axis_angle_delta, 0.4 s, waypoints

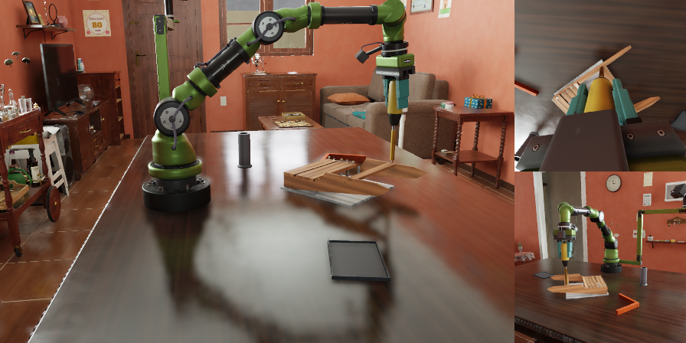R 575 14 232, 13 3 -99, 25 -97 0, 37. Camera 73 -1130 382, 11 96 -27, 99 -12 -2

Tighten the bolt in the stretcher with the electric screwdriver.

position: 0.1 0.0 0.3; gripper: 2.7
